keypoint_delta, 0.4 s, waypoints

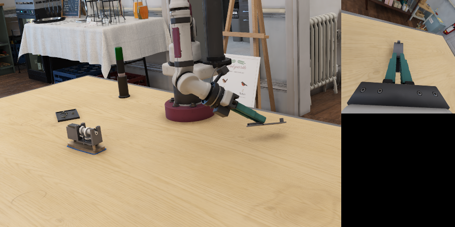R 211 445 1284, 82 56 12, 37 -36 -86, 9. Camera 505, -3 30 95, 100 9 0

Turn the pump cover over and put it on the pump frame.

R440477497485523474487518502
